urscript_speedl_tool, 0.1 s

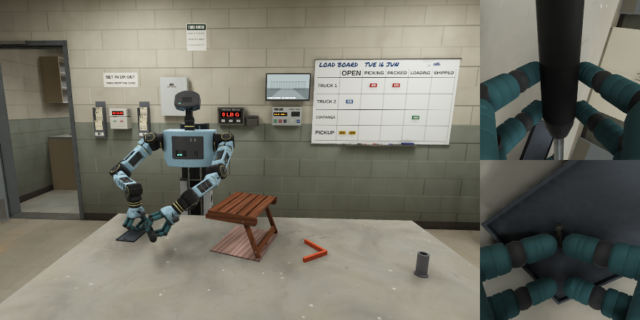R -529 624 1379, 1 100 0, -68 1 -73, 3, tips 19 -10 109, 19 10 109, -19 10 109, -19 -10 109. L -386 526 1163, -73 58 -36, -52 -82 -26, 22, tips 19 19 130, 19 -19 130, -19 -19 130, -19 19 130. Base. Camera 625, 0 18 98, 100 0 0

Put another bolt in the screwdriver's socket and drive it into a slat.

speedl(in_tool([0.000, -0.001, 0.017, 0.00, 0.00, 0.00]), a=5) # right
rq_move(248) # right
set_thumb([0.000, 0.000, 0.000]) # right
set_index([0.000, 0.000, 0.000]) # right
set_middle([0.000, 0.000, 0.000]) # right
set_ring([0.000, 0.000, 0.000]) # right
speedl(in_tool([0.000, 0.000, 0.000, 0.00, 0.00, 0.00]), a=5) # left
rq_move(239) # left
set_thumb([0.000, 0.000, 0.000]) # left
set_index([0.000, 0.000, 0.000]) # left
set_middle([0.000, 0.000, 0.000]) # left
set_ring([0.000, 0.000, 0.000]) # left
set_base([0.000, 0.000, 0.00])
